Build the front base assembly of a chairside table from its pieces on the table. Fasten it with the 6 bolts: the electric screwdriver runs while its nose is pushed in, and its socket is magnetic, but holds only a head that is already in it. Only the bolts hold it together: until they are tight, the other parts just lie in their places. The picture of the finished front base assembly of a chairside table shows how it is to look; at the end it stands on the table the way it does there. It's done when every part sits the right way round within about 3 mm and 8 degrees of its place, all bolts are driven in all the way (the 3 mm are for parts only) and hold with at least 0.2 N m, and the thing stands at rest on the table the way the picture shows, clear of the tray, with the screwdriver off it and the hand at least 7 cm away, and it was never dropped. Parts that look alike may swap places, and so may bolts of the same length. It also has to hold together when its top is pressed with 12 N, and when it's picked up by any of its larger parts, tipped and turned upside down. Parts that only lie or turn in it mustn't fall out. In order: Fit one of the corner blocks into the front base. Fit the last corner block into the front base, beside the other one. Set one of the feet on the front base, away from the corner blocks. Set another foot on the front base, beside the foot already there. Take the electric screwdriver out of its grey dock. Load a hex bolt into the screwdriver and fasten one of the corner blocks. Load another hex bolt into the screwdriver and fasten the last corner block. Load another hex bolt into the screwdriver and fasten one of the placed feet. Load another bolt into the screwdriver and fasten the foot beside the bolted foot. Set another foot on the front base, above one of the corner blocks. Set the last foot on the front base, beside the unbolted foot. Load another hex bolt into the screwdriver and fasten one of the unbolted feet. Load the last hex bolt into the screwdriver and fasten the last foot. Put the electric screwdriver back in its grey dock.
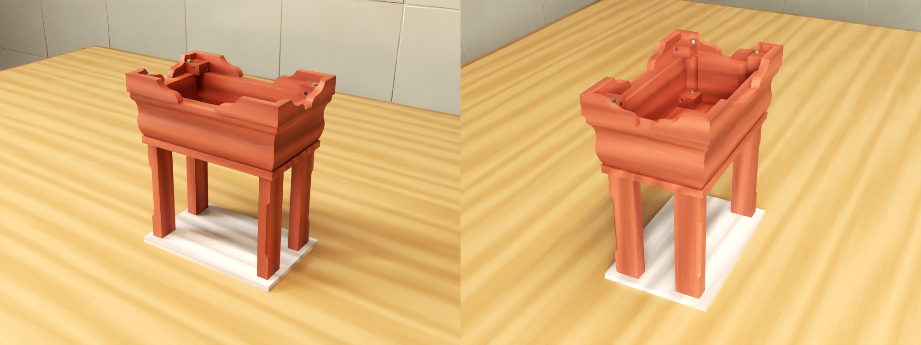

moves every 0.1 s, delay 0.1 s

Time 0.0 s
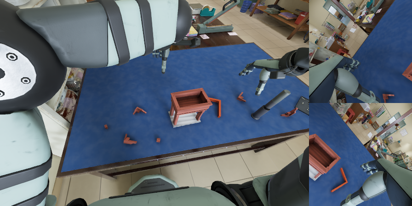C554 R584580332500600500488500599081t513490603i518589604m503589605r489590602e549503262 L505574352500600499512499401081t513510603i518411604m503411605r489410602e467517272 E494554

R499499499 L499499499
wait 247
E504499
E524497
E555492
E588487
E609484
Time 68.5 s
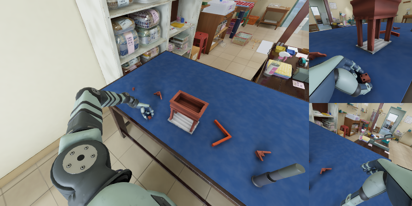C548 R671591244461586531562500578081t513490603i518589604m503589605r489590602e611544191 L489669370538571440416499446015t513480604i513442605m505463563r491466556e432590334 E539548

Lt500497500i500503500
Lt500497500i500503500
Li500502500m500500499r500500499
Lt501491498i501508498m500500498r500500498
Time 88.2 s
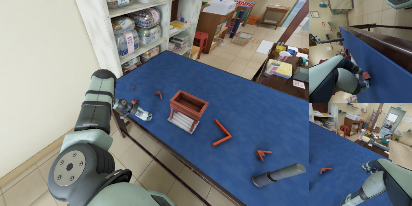C548 R671590244461586531562500578081t513490603i518589604m503589605r489590602e611544191 L489666369548571551426500568008t513475604i513447606m506463559r491466553e451573341 E539548

L499502499t500497499i500503499
Lm500500501r500500501
Lt500498499i500502499
Lt500498500
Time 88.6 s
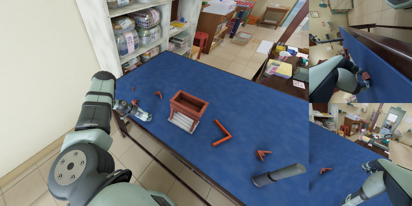C548 R671590244461586531562500578081t513490603i518589604m503589605r489590602e611544191 L489668369548571551426500568008t513476604i513447605m506463558r491466551e451575341 E539548

Lt501496499i501504499
Lt501494499i501505499
Lt500498500i500502500
Lt500501500i500499500
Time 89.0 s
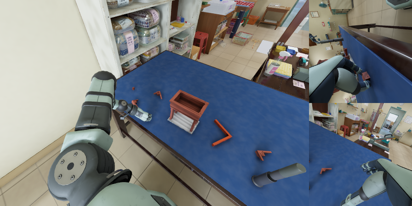C548 R671590244461586531562500578081t513490603i518589604m503589605r489590602e611544191 L489668369548571551426500568009t513476604i513446605m506463559r491466552e451575341 E539548

hold
Lt500502500i500499500
Li500499500
Lt500503500i500497500
Lt500506500i500493500m500500501r500500501
Lm500500502r500500502
hold
Lm500500502r500500502
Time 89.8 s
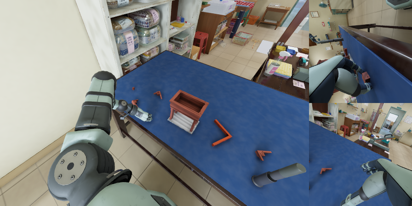C548 R671590244461586531562500578081t513490603i518589604m503589605r489590602e611544191 L489668369548571551426500568018t512482604i513440605m506463560r491466553e451575341 E539548

Li499499500
hold
Li500499500
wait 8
L498496497
L495492495
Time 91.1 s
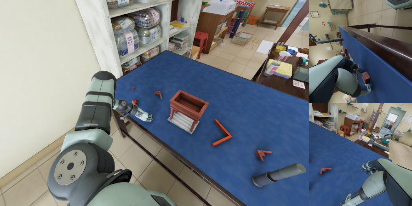C548 R671590244461586531562500578081t513490603i518589604m503589605r489590602e611544191 L489668369548571551426500568020t512483604i513438605m506463562r491466555e451575341 E539548

L491487491e492484498
L489482488500499500500e486477497
Re501499501 L494481489500493500500
L500482492498485500500
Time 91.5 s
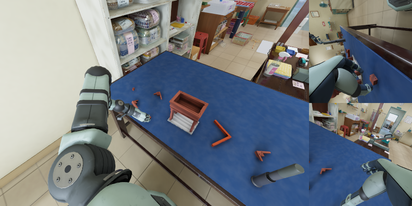C548 R671592244461586531562500578081t513490603i518589604m503589605r489590602e611545191 L485663365546571553425500566020t512483604i513438605m506463562r491466555e447570340 E539548

L505485494497480500500
L508488496496476500500
L507492497496474500500
L507493498496474500500
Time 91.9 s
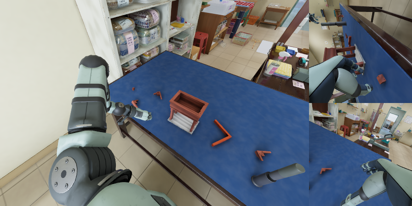C548 R671591244460586531562500578081t513490603i518589604m503589605r489590602e610544191 L487656364528574561408503538020t512483604i513438605m506463562r491466555e448558338 E539548

L507495498496474500500
L507496499497475499500
L508496499497475500500
L508497500496474500500e517488498
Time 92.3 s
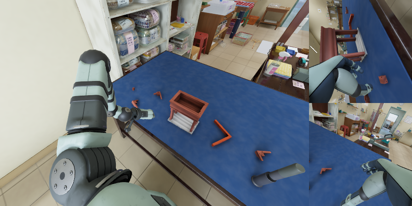C548 R671591244461586531562500578081t513490603i518589604m503589605r489590602e611544191 L490655363503578563400504499020t512483604i513438605m506463562r491466555e451554337 E539548

L507497500496474500500
L506498500496475500500
L506499500497477500500
L506499500497480500500
